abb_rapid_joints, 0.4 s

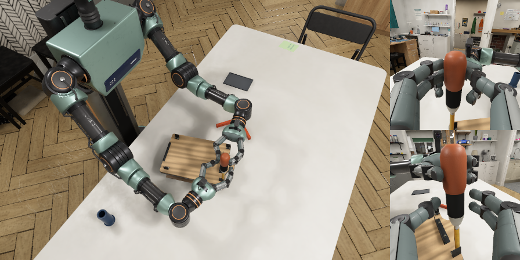R joints 44 13 44 99 -88 -2, 667 -136 215, 19 98 -1, 98 -19 1, 44, tips 0 -31 145, 12 30 146, -12 30 146. L joints 46 -14 48 79 -72 5, 668 -124 260, 15 -99 -1, -99 -15 0, 27, tips 0 22 145, 12 -22 146, -12 -22 146. Torso joints 671. Base. Camera 829 -524 1088, -32 46 -83, 86 51 -5
T_ROB_R: MoveAbsJ [44.4,12.9,43.6,98.5,-88.4,-2.4], vmax, fine, tool0;
T_ROB_R: g_MoveTo 44.0;
T_ROB_R: Set_thumb [0.0,-31.2,145.1];
T_ROB_R: Set_index [11.5,29.9,146.3];
T_ROB_R: Set_middle [-11.5,29.8,146.4];
T_ROB_L: MoveAbsJ [46.2,-13.5,48.0,79.0,-72.2,4.9], vmax, fine, tool0;
T_ROB_L: g_MoveTo 27.3;
T_ROB_L: Set_thumb [0.0,22.1,145.0];
T_ROB_L: Set_index [11.5,-22.3,146.3];
T_ROB_L: Set_middle [-11.5,-22.3,145.8];
Set_torso [671.2];
Set_base [0.0,0.0,0.0];

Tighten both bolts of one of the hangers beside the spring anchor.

T_ROB_R: MoveAbsJ [44.4,12.8,43.0,98.4,-88.1,-3.1], vmax, fine, tool0;
T_ROB_R: g_MoveTo 44.3;
T_ROB_R: Set_thumb [0.0,-31.6,145.1];
T_ROB_R: Set_index [11.5,30.0,146.2];
T_ROB_R: Set_middle [-11.5,29.9,146.4];
T_ROB_L: MoveAbsJ [46.4,-13.4,47.2,79.3,-72.0,4.3], vmax, fine, tool0;
T_ROB_L: g_MoveTo 12.5;
T_ROB_L: Set_thumb [0.0,-10.7,128.1];
T_ROB_L: Set_index [11.5,4.8,134.3];
T_ROB_L: Set_middle [-11.5,3.2,135.3];
Set_base [0.0,-0.1,0.0];
